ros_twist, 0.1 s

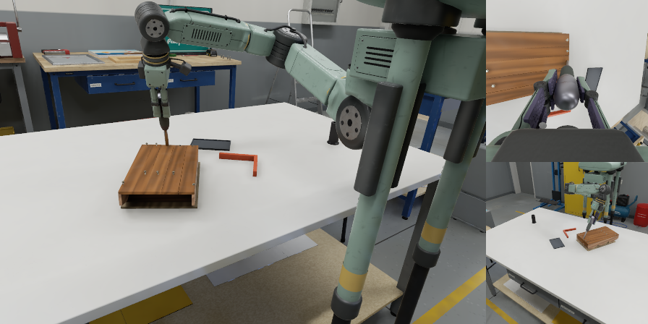R 726 254 209, 35 -20 -91, 80 -44 41, 33. Base. Camera -174 598 460, 75 -53 -40, -56 -83 5

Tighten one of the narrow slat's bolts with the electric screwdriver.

twist: {linear: {x: -0.001, y: 0.003, z: 0.037}, angular: {x: 0.03, y: 0.06, z: -0.01}}
gripper: {position: 0.015}
cmd_vel: {linear: {x: 0.000, y: 0.000}, angular: {z: 0.00}}
